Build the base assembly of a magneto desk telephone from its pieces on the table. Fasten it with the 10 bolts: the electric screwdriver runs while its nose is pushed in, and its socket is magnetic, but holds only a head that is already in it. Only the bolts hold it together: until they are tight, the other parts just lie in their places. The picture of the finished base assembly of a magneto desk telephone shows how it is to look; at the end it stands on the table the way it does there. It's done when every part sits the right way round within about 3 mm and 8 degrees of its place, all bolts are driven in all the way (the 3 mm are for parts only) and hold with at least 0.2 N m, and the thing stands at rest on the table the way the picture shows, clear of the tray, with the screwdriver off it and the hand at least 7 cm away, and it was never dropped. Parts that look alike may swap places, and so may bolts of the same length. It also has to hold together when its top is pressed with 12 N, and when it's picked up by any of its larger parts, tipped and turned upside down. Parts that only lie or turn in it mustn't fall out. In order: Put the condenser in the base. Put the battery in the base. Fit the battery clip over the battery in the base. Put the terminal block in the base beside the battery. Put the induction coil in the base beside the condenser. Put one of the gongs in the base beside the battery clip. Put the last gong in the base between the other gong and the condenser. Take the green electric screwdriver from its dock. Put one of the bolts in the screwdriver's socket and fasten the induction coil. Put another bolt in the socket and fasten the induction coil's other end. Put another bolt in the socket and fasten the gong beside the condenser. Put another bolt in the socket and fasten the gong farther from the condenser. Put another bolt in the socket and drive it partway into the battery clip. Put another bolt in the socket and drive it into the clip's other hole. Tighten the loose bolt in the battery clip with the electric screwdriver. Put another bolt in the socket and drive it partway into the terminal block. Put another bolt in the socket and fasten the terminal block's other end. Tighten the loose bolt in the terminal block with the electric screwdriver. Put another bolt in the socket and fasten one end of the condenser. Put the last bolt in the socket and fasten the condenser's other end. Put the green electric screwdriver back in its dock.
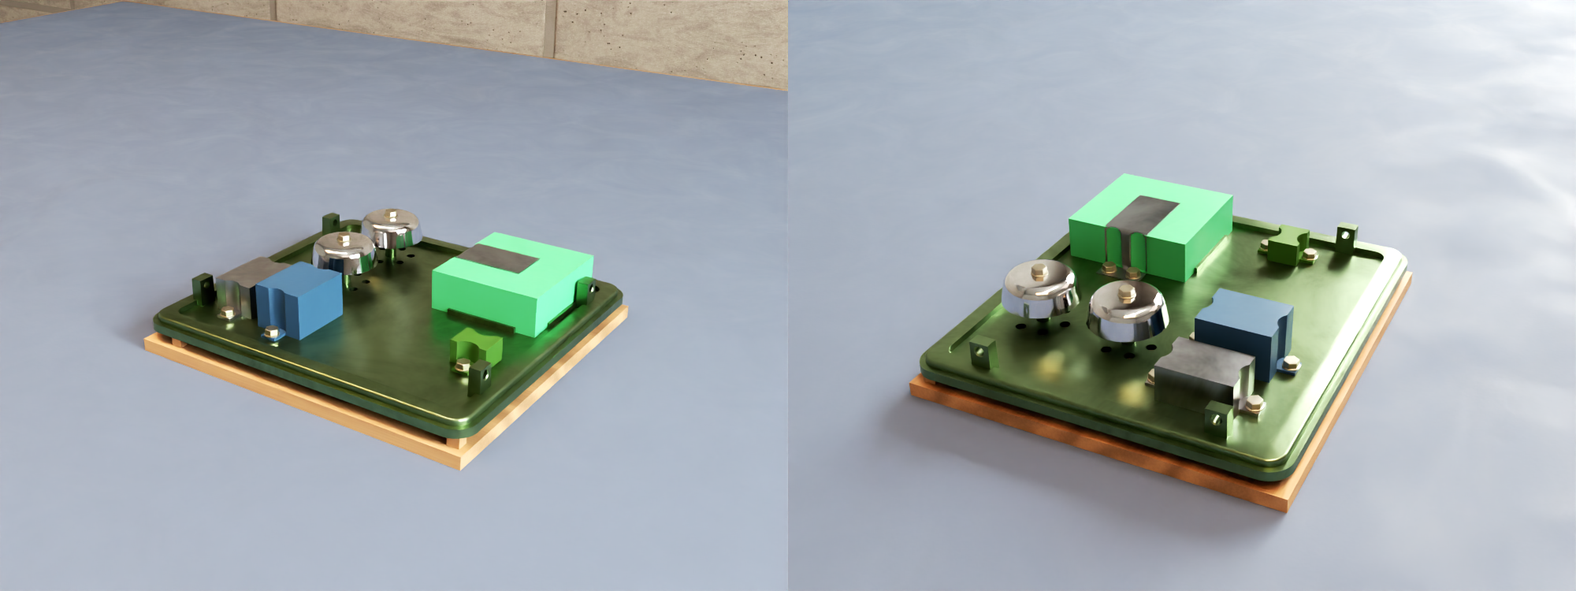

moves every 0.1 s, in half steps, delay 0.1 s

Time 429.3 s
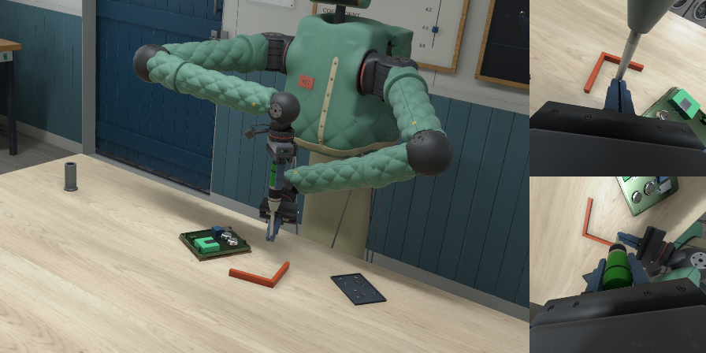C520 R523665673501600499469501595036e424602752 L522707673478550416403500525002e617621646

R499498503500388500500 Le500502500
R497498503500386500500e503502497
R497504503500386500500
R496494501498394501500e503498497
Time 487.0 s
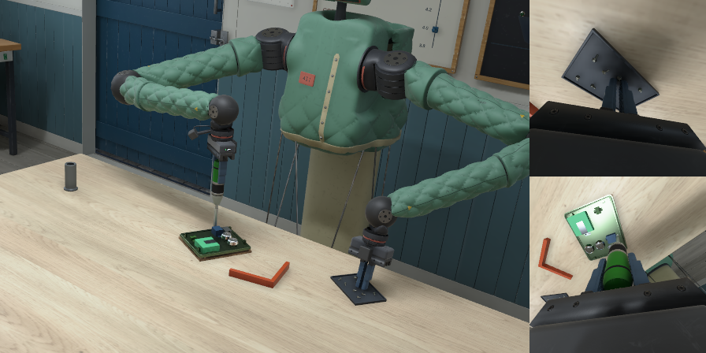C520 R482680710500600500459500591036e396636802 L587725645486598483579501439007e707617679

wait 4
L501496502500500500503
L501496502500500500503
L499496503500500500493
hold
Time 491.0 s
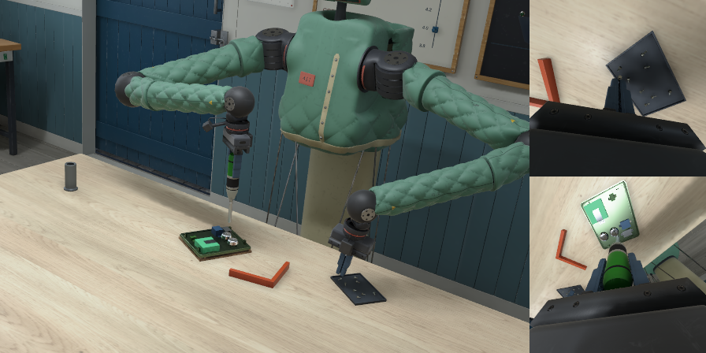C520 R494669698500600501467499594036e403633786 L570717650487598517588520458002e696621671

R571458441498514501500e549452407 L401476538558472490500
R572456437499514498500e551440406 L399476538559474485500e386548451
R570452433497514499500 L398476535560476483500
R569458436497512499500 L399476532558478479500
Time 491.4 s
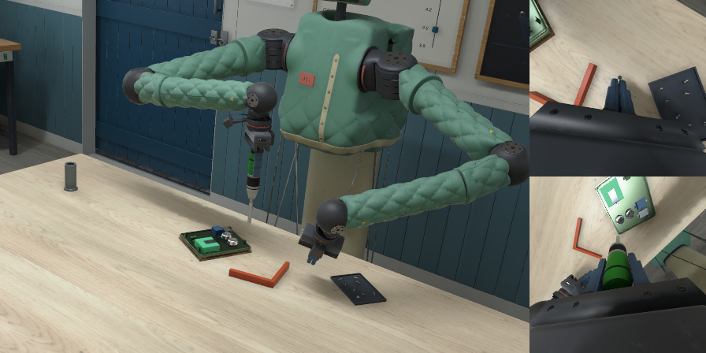C520 R509662684500600501476500597036e413625768 L550713658488584554596523485002e676628661

R564468444498510501500 L401478533559480476500
R549480456500510500500 L405476532557482475500e376550476
R532494477 L419480539548486479500
R514506492 L435482548536492483500
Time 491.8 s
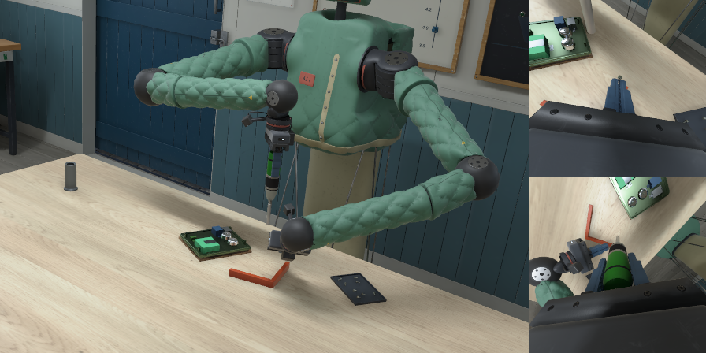C520 R521657673500600500484500599036e425621754 L530709663491557582600508506002e653637654

R503506503 L462488545522496489500
R501500504 L482490535
L497494520
hold
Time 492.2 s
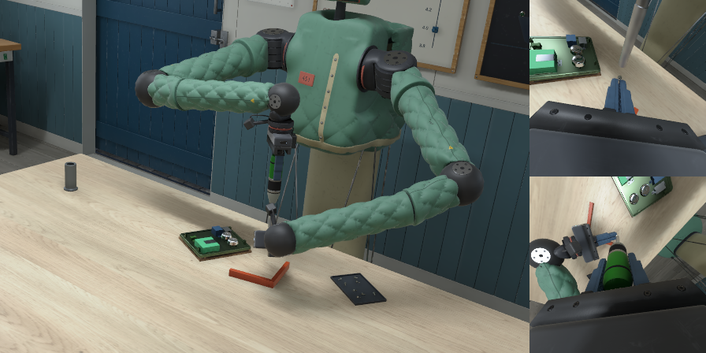C520 R522659672500600500484500599036e426622752 L523707671492546588600501509002e644642654

hold
L498498501
hold
hold
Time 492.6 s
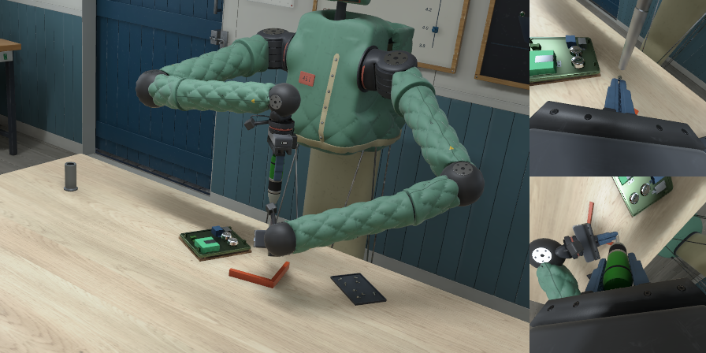C520 R522659672500600500484500599036e426622752 L523707672492546588600501509002e644643654

R500494504
hold
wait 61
R500496504
R501506504
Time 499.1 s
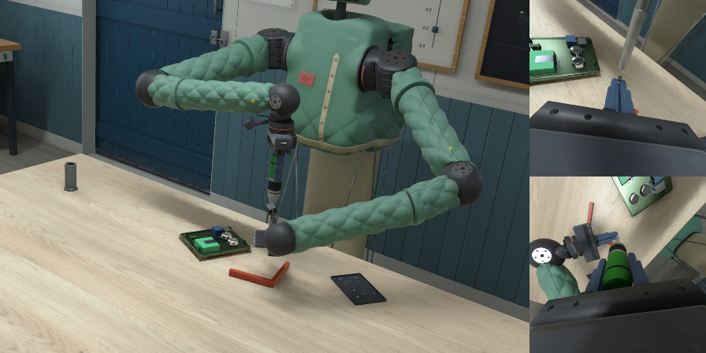C520 R522659672500600500484500599036e426622752 L523707672492546588600501509002e644643654

R501516502
R503518501
R501512502
hold
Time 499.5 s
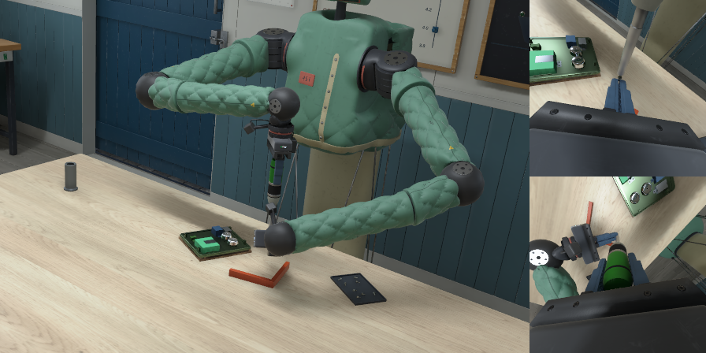C520 R522662672500600500484500599036e427624753 L523707672492546588600501509002e644643654

hold
hold
hold
hold
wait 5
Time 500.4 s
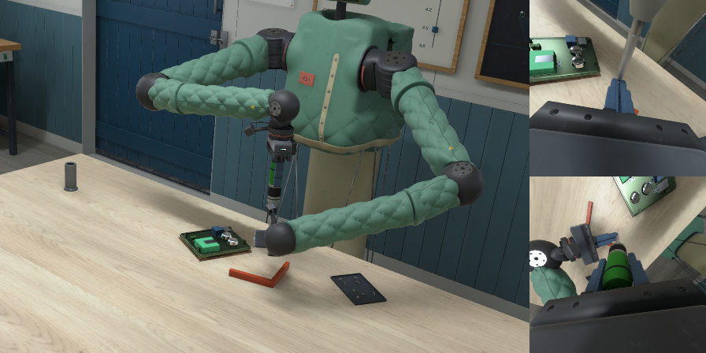C520 R522663672500600500484500599036e427624753 L523707672492546588600501509002e644643654

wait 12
R500498504
R500504504500502500500
R500506504500528500500
R501500504500572500500e507516497
R501498504500602500500
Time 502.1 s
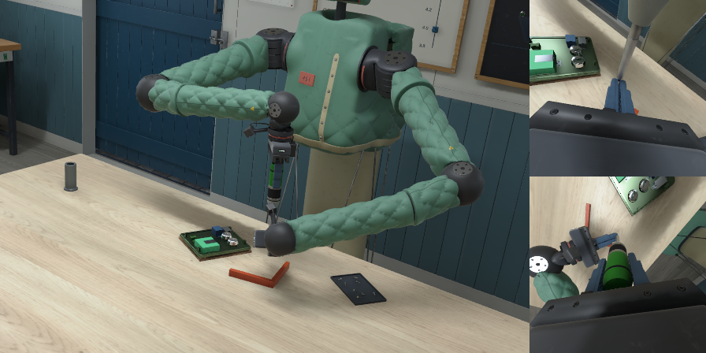C520 R522665672500600500498500600036e427625753 L523707672492546588600501509002e644643654

R501498504498610501500
R501498504498612501500
R501498504500612500500 L499494503502500499500
R501500504499614498500e511530500
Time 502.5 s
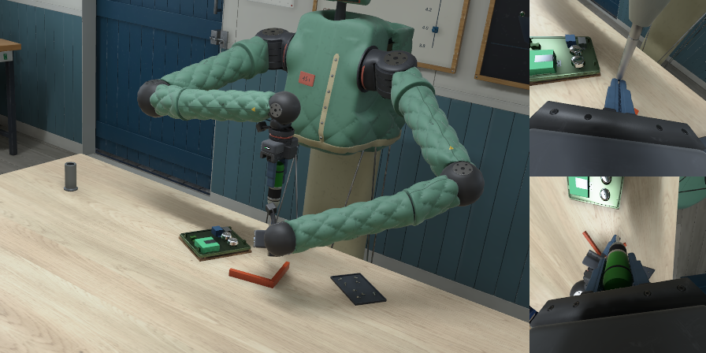C520 R523665672500600499569501572036e428629753 L523707672492546588600501509002e644643654

R501500504499612498500
R501498504500614500500
R501498504500614500500
R501496504499612498500
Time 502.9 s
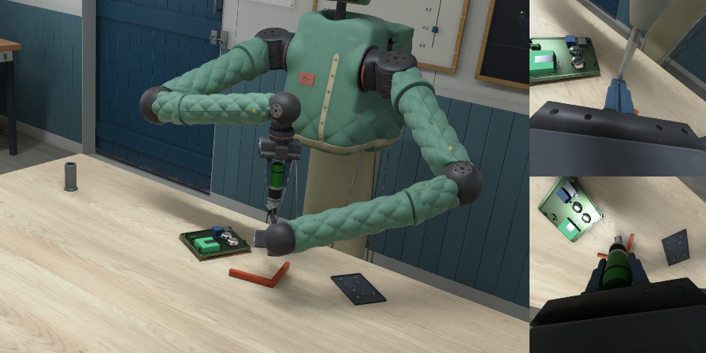C520 R523665672499600500600501501036e430635753 L522707672492546589600501509001e643643654

R501496504499614498500
R501496502499584498500e513526499
R501496504499542498500
hold
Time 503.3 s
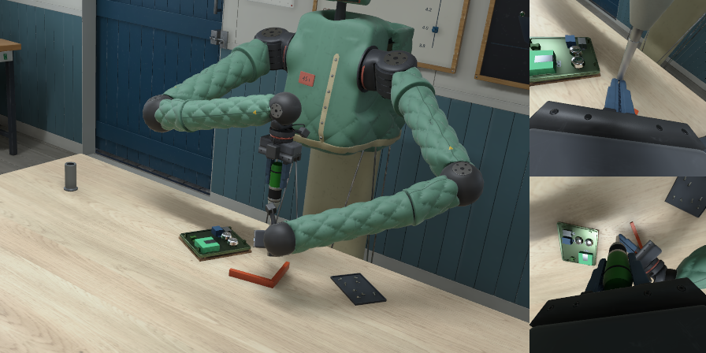C520 R523665672499600499579501439036e432642753 L523707672492546589600501508002e643643654

hold
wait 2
R501496502
hold
hold
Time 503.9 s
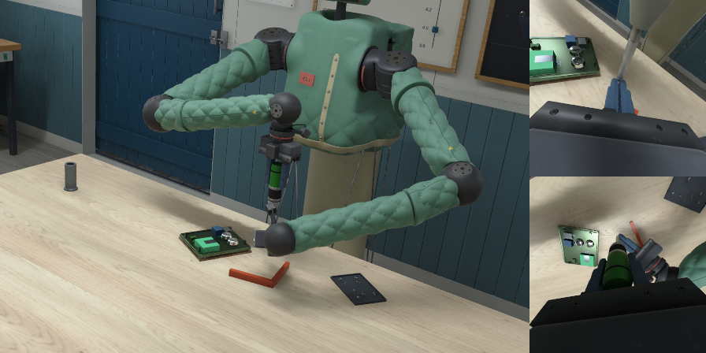C520 R523665672499600499578500437036e432642754 L523707672492546589600501509002e643643654

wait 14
Re499494498
R501496502499496498500e492478497
R501496504499466498500e485456495 Le486502497
R501496504499428498500
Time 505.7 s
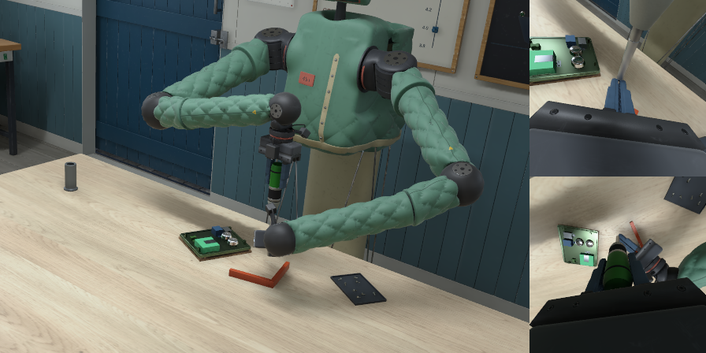C520 R523665672499600500580501440036e431639753 L523707672492546589600501509002e643643654

R500494504499404498500
R500496504499394498500e493478499
R500496504499390498500
R500496506500388500500
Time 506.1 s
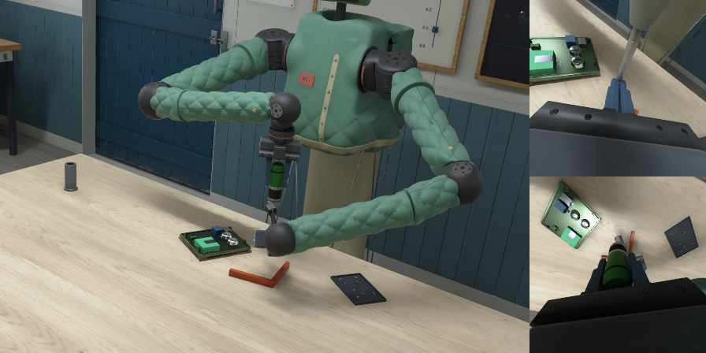C520 R523665672499600499600501504036e428631753 L523707672492546589600501509001e643642654

R500496506502416499500
R500496504502456499500
hold
hold
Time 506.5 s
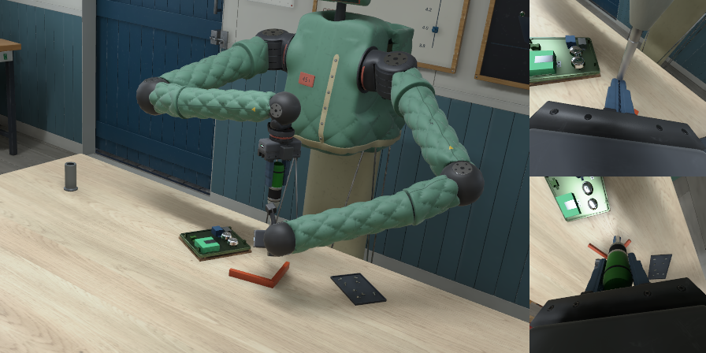C520 R523665673499600499586501550036e427628753 L522707672492546589600501509001e643642654

hold
hold
hold
hold
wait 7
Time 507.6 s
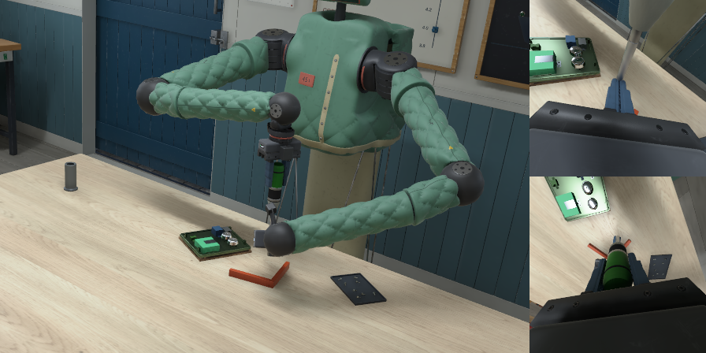C520 R523665673500600499587501550036e427628753 L522707672492546589600501509001e643642654

hold
hold
hold
hold
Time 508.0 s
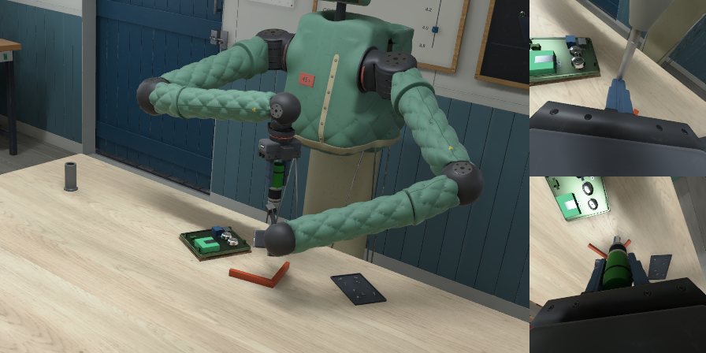C520 R523665673499600499587501550036e427628753 L522707672492546589600501509000e643642654

hold
hold
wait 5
R499494503497500499500
hold
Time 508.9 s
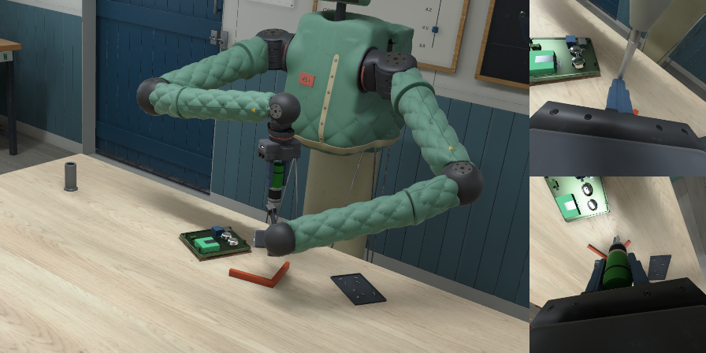C520 R523665673500600500587500550036e427628753 L522707672492546589600501509000e643642654

hold
hold
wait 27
L500498504500500500514
L500498504500500500511
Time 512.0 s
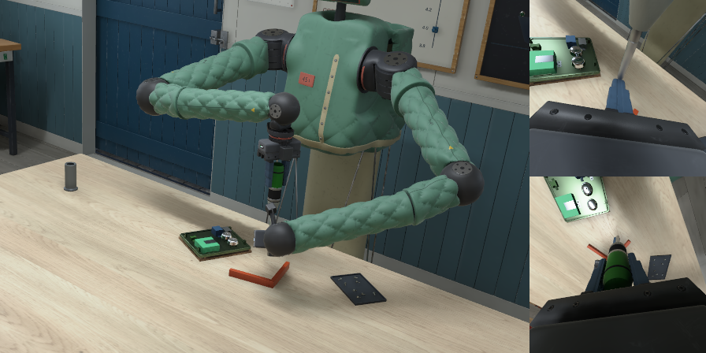C520 R523665673500600500587500550036e427628753 L522707671492546589600501509000e643642654

hold
R501494504 L501496502
L501496497
L502498484
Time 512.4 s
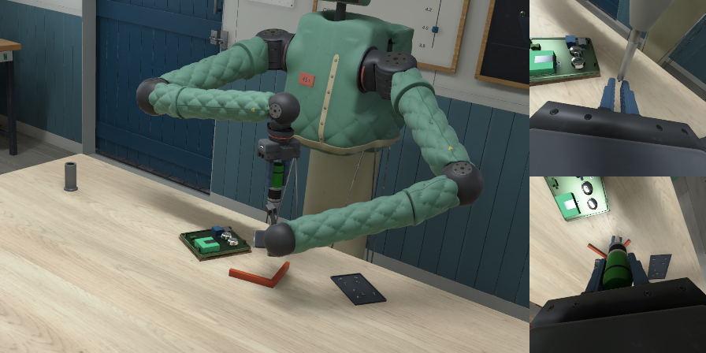C520 R523665673500600499587500550036e427628753 L522707672492545589600501509011e643642654

R500492504 L508500467496500500500
R496482506 L522502448487500499500
R484480515 L545504441476500499500
R461488531e471496529 L575510451462500496500e552458501
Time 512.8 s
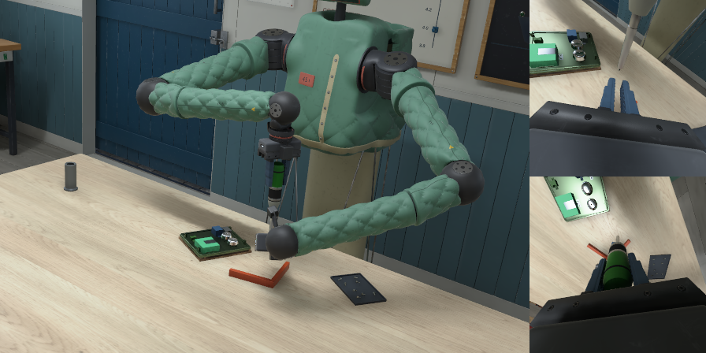C520 R523664673500600499587500550036e427628753 L525708665492549587600501509011e644641653

R440502548 L596514466453500495500
R424510558 L608512468447500496500
R420516564 L610514467444500494503
R421514562 L608510463444500494503e590452524
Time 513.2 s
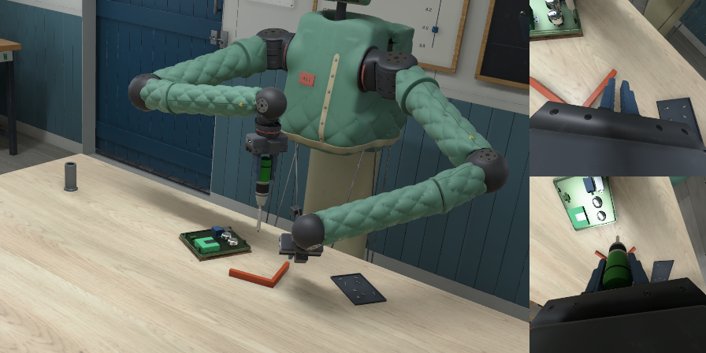C520 R512665681500600499586500550036e417628763 L543711656493573568600501509011e661631655

R424512558503500501500 L604510463447500496503
R430512556 L601506462448500495495
R435512552e460504568 L601506462448500495500
R441512547 L603504461446500494500
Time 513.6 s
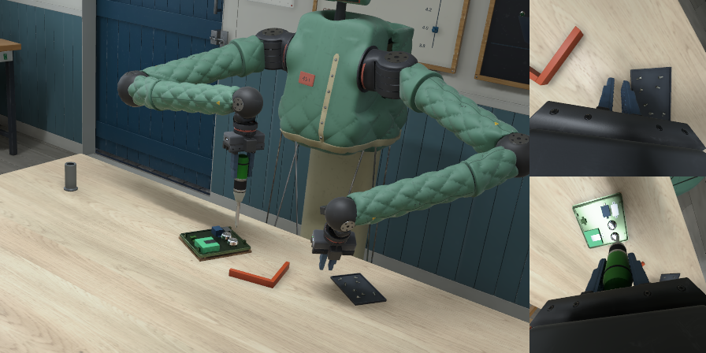C520 R497669693500600500586500550036e406630779 L564714648496593536600501508014e681621662

R455512538 L604504463446500494500
R475516523 L603506467447500496500
R491512510 L592510472451500496500
R497506503 L573524477462500496500
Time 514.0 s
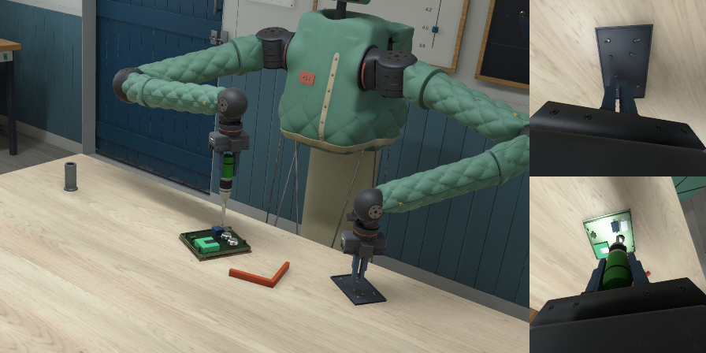C520 R487672700500600500586500550036e400631790 L585715640500600499600501508008e699615673

L547532483475500497500
L522530491487500499500
L506518498
hold
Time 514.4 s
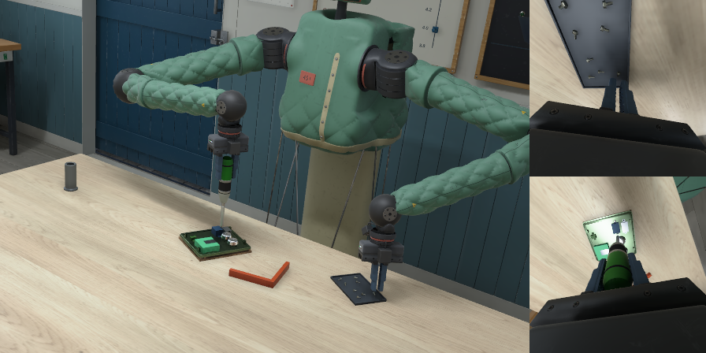C520 R487674700500600500587500550036e400632791 L596721635501598480600500508008e706614678

hold
hold
hold
hold
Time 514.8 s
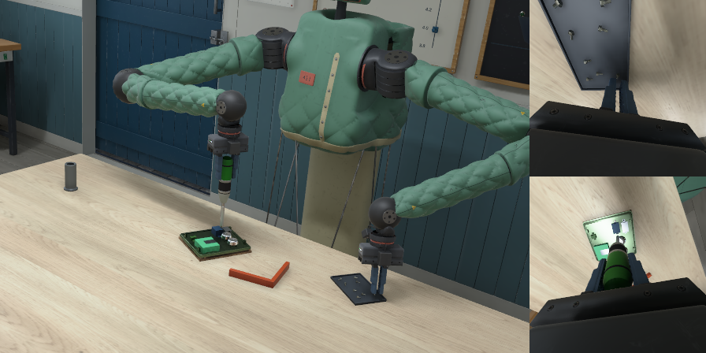C520 R487674700500600500587500550036e400632791 L596722635501598479600501508008e706615678

hold
hold
hold
hold
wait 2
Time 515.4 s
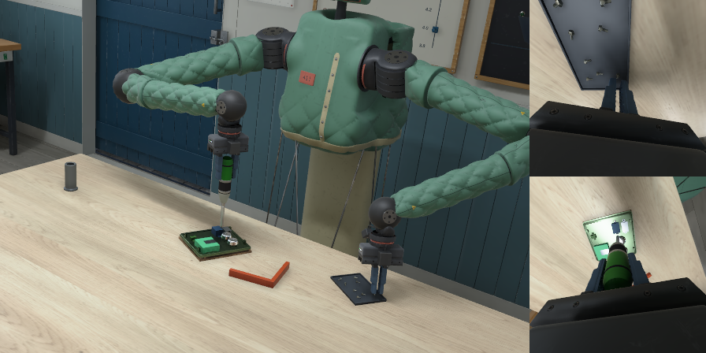C520 R487674700500600500587500550036e400632791 L596722635501598479600500508008e706615678

hold
hold
hold
hold
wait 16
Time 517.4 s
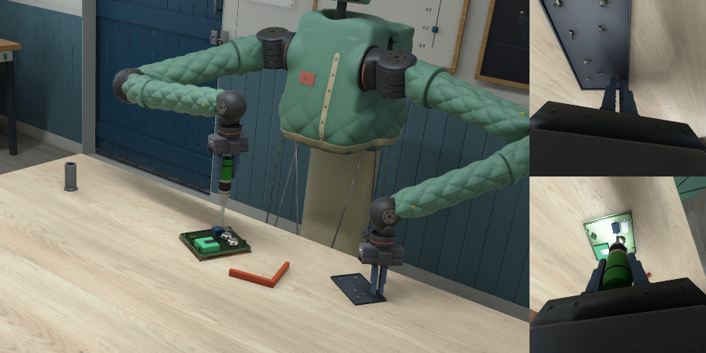C520 R487674700500600500587500550036e400632791 L596722635501598479600501508008e706615678

hold
hold
hold
hold
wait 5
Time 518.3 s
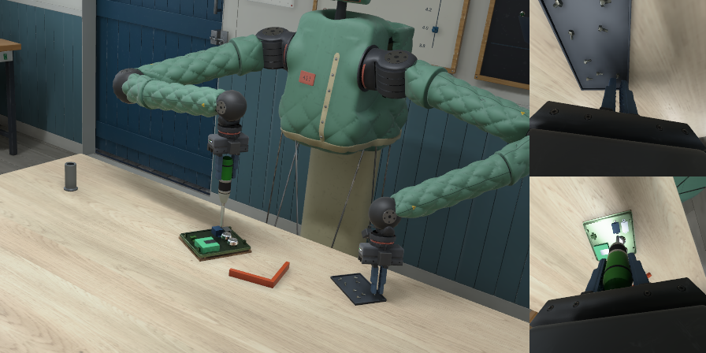C520 R487674700500600500587500550036e400632791 L596722635501598479600501508008e706615678

hold
hold
hold
hold
hold
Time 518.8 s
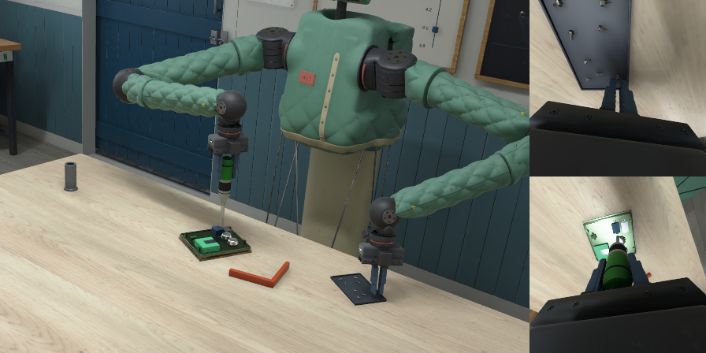C520 R487674700500600500587500550036e400632791 L596722635501598479600501508008e706615678

R499496503
R500504504
R498512505
R499522507
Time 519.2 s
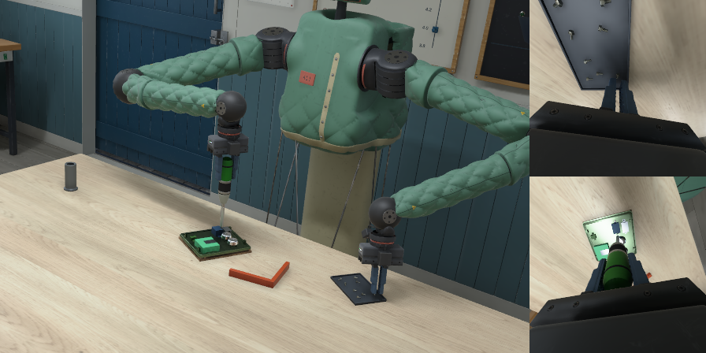C520 R487675700500600500587500550036e400632791 L596722635501598479600501508008e706615678

R498522505
R500518504
R499508503
R497504503
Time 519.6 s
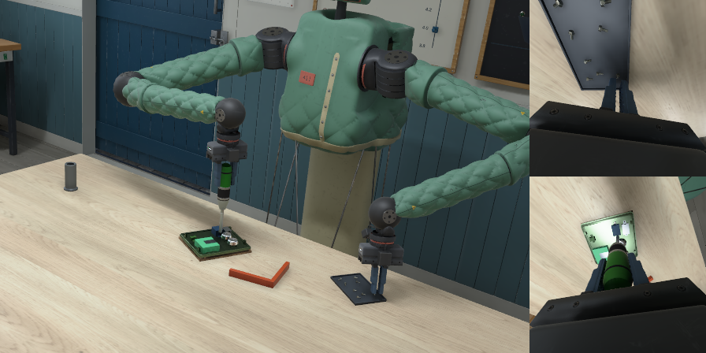C520 R487680701500600500587500550036e400634793 L596722635501598479600500508008e706615678

R498500505
R498498505
hold
hold
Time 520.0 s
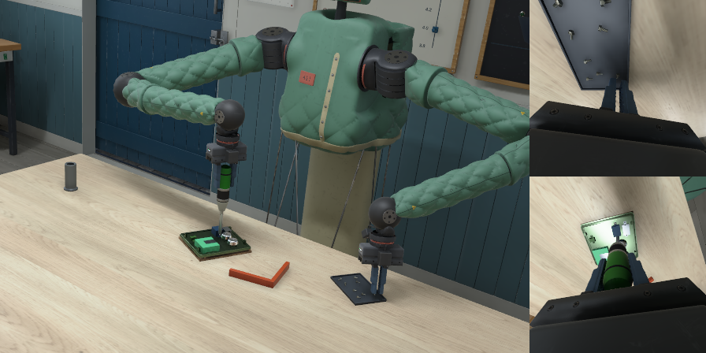C520 R486681701500600500586500550036e400635793 L596722635501598479600501508008e706615678

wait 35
R501498502
R501500502
R501500504
R500500504
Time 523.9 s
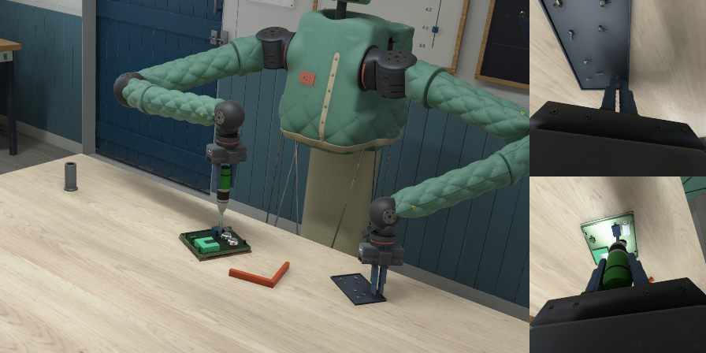C520 R486681701500600500587500550036e400635793 L596722635501598479600500508008e706615678

hold
R499498503
R499498503
hold
